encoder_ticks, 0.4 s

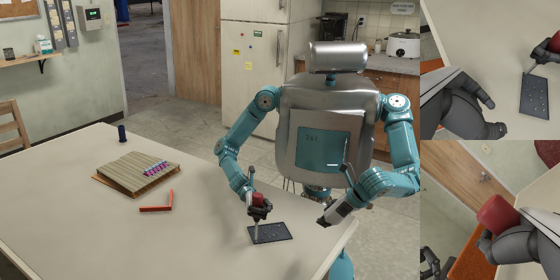R joints 11 37 -25 109 80 -9 48, 512 -120 151, 26 96 -1, 96 -26 -8, 0, tips 35 64 103, 20 38 67, 5 38 66. L joints 65 13 -37 75 70 -99 35, 510 35 178, -66 -34 -68, -74 44 50, 14, tips 15 -26 124, 15 -68 125, 7 -44 74. Torso joints 267. Base. Camera 1510 19 899, -85 -31 -43, -33 94 -3
2177,2468,1759,3289,2954,1945,2592,0,35,64,103,20,38,67,5,38,66,2785,2191,1632,2905,2844,924,2441,14,15,-26,124,15,-68,125,7,-44,74,267,0,0,2048

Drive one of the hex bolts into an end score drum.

2179,2462,1755,3274,2978,1942,2559,0,35,65,102,22,47,58,6,46,58,2784,2191,1632,2906,2844,924,2441,14,15,-27,124,15,-68,125,6,-44,74,267,0,0,2048
